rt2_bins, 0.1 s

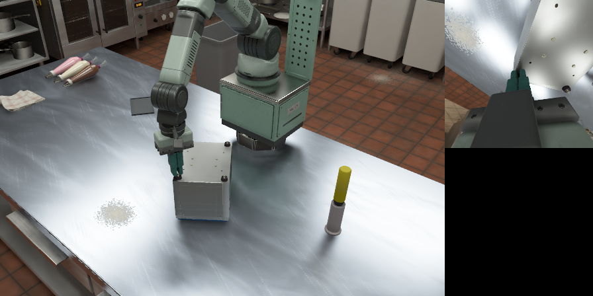R 510 77 173, 2 5 -100, -92 40 0, 6. Camera 1136 790 892, -62 -54 -57, -66 75 0

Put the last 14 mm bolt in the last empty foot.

0 127 130 128 128 128 86 255
